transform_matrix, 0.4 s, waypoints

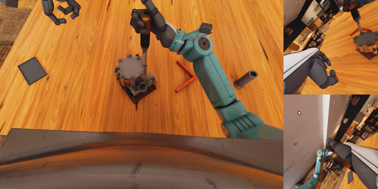R 421 50 348, -50 82 29, 87 49 12, 0, tips 68 94 79, 21 40 83, 5 32 73. L 541 278 259, 1 0 -100, -66 75 0, 8, tips 18 -30 107, 18 -64 108, 7 -43 74. Base. Head 3 66. Camera 122 3 594, 40 2 -92, 4 -100 0
right matrix: 0.044 0.866 -0.499 0.421 -0.306 0.487 0.818 0.050 0.951 0.117 0.286 0.348; gripper: 0.000; thumb: 0.068 0.094 0.079; index: 0.021 0.040 0.083; middle: 0.005 0.032 0.073
left matrix: -0.753 -0.658 0.006 0.541 -0.658 0.753 0.002 0.278 -0.006 -0.003 -1.000 0.259; gripper: 0.008; thumb: 0.018 -0.030 0.107; index: 0.018 -0.064 0.108; middle: 0.007 -0.043 0.074
base: 0.000 0.000 0.000
head: 0.044 1.159

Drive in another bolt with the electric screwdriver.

right matrix: 0.041 0.865 -0.499 0.421 -0.305 0.487 0.819 0.051 0.952 0.119 0.283 0.339; thumb: 0.064 0.096 0.080; index: 0.022 0.040 0.075; middle: 0.005 0.034 0.065
left matrix: -0.753 -0.658 0.007 0.541 -0.658 0.753 0.002 0.278 -0.006 -0.003 -1.000 0.259; thumb: 0.018 -0.030 0.106
